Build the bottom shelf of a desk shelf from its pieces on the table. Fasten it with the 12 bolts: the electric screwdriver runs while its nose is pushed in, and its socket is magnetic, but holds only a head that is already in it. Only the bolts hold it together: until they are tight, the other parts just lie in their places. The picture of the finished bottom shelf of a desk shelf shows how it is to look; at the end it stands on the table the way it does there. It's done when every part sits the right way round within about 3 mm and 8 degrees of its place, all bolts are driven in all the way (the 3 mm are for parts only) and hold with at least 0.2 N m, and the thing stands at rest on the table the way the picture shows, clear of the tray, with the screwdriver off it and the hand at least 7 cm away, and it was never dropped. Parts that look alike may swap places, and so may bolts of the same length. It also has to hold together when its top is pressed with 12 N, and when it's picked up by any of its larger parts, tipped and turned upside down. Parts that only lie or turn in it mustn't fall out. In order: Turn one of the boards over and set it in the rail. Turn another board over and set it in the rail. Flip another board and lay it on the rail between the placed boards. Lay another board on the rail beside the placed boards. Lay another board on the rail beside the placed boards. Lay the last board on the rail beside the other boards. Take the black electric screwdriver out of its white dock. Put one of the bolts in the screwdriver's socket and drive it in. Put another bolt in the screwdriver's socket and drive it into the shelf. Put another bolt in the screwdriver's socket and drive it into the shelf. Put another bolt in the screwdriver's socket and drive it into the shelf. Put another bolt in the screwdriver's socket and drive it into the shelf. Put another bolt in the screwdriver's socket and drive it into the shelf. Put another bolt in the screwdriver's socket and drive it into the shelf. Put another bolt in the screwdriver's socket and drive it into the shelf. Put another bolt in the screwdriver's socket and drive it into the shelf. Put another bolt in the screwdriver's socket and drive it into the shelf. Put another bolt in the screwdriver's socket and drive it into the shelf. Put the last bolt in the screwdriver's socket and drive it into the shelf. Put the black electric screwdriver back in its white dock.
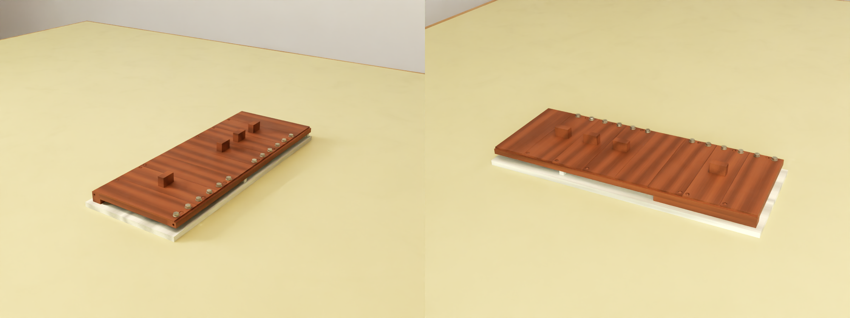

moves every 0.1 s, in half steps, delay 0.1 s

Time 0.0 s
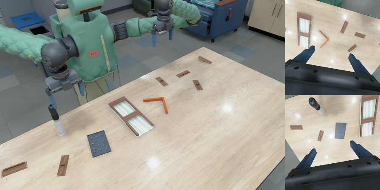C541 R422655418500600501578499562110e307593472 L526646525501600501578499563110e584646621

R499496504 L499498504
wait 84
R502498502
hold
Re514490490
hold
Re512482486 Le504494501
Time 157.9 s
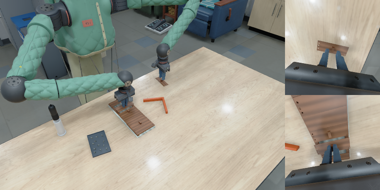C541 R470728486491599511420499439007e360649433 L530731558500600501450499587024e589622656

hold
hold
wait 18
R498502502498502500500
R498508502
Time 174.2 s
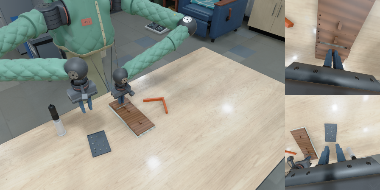C541 R437672420500600499420500440022e312621439 L464729493491599511421499439007e563637563

L499508504
L500508502
L502504500
L502500500498500500500
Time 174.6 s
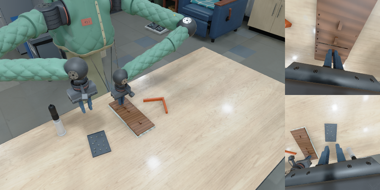C541 R437672420500600499420500440022e312621439 L464731493491599511421499439007e562638563

L502498500
L502498500
L502498500498500498500
L500500502493500495500
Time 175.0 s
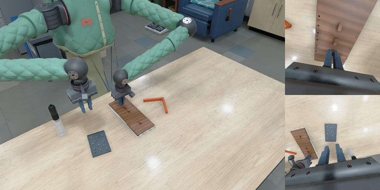C541 R437672420500600499420500440022e312621439 L464731493491599510420499439007e562638563

L500500502489500492500
L500500502489500492500
L500500502491500493500
L498500502491500493500
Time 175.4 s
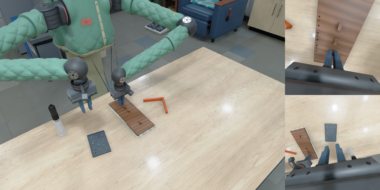C541 R437672420500600499420500440022e312621439 L464731493497600503420499439007e562637562

L498500502493500495500
L499502504
hold
hold
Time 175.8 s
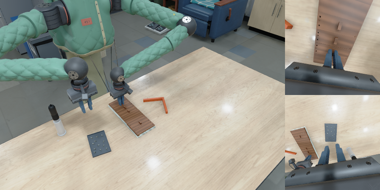C541 R437672420500600499420500440022e312621439 L464731493500600499420499439007e562636562

hold
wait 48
L500500502500500500515
hold
hold
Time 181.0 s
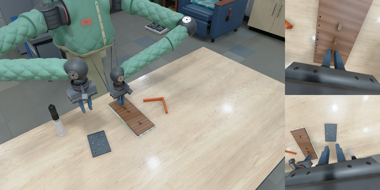C541 R437672420500600499420500440022e312621439 L464732493500600499420499439012e562636562

hold
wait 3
L500488502
L500478502
L500468502
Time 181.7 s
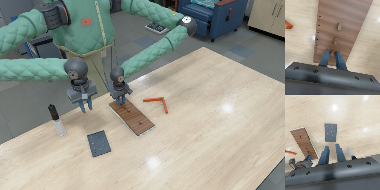C541 R437672420500600499420500440022e312621439 L464732493500600499420499439022e562636562

L500464502
L500464502e499480496
L500472502
L500480502
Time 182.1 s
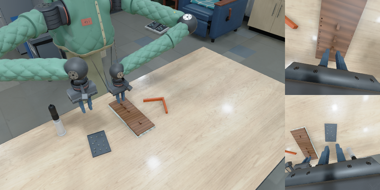C541 R437672420500600500420500440022e312621439 L464725493500600499420499439022e563632562

hold
L502496502
hold
hold
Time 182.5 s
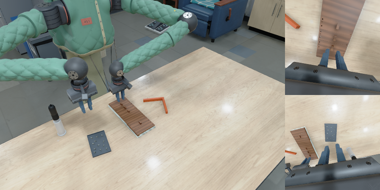C541 R437672420500600500420500440022e312620439 L464722493500600499420499439022e563630562

hold
B500498500
B500492500
B500482500
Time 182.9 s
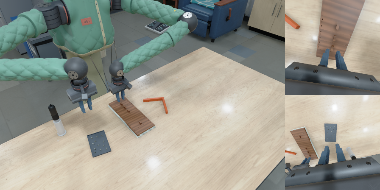C541 R437672420500600499420499440022e312620439 L464722492500600499420499439022e563630562

B500471500
B500463500
B500458500
B500456500
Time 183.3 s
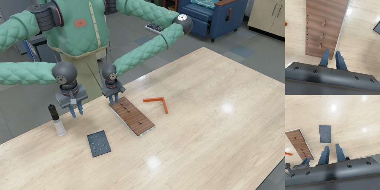C541 R426672411500600499420500440022e302620432 L453722484500600499420499439022e553630554

B500457500
B500462500
B500469499
B500479499
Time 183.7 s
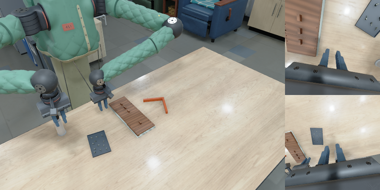C541 R413672400500600500420500440022e289620420 L440722473500600500420500439022e540630544

hold
hold
hold
hold
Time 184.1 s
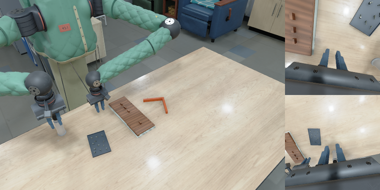C541 R410672398500600500420500440022e285620417 L437722471500600499420499440022e536630541

hold
hold
hold
hold
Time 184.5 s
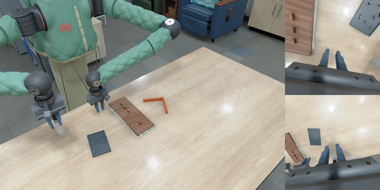C541 R410672398500600500420500440022e285620417 L437722471500600499420499440022e535630540

L501496504
hold
hold
hold
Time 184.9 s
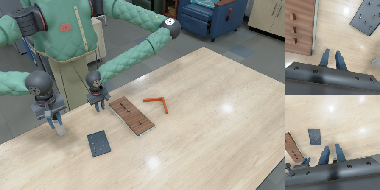C541 R410672398500600499420499440022e285620417 L437722471500600499420499440022e536630540

L500494502
L500478502
L500456502
L494432499500502500500
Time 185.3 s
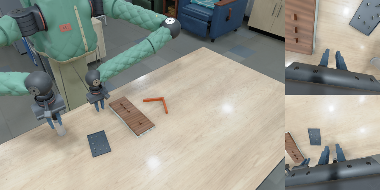C541 R410672398500600500420500440022e285620417 L437719471500600499420499440022e536629540

L487416494500506500534
L474406488500512500500e484448475
L460404484500518500500
L449402476500522500500
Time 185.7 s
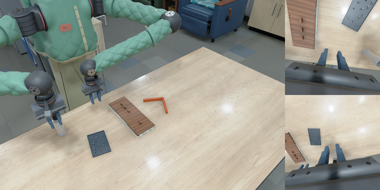C541 R410672398500600499420499440022e285620417 L433702468500600499417499445040e535620538

L444408471500522500500
L438414468500524500500
L432418465500524500500
L429428463500522500500
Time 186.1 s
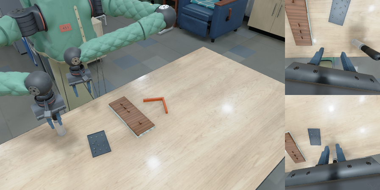C541 R410672398500600500420500440022e285620417 L422684462500600499409499458056e527609529

L422436458500522500500
L414454456500522500500e425482434
L408468454500522500500
L414488456498518500500
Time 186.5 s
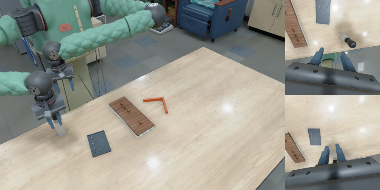C541 R410672398500600500420500440022e285620417 L402671452500600500403500476056e513602516

L427510462498514502500
L444526471
L463538480500504500500
L481542491
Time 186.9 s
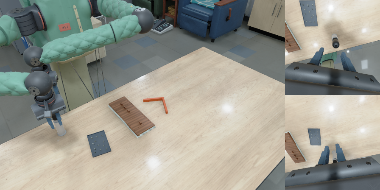C541 R410672398500600500420500440022e285620417 L387674444500600500401500485056e498604506

L492538499
L499522504
hold
hold
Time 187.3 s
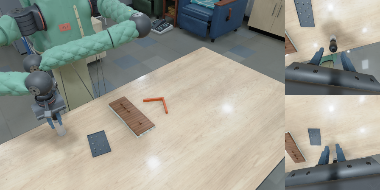C541 R410672398500600499420500440022e285620417 L386681443500600500401500485056e495608503

hold
hold
hold
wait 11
L500510502
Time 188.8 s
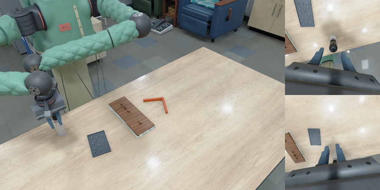C541 R410672398500600499420500440022e285620417 L386681443500600500401500485056e495608503

L500528502
L500548502
L498558502
L498556502
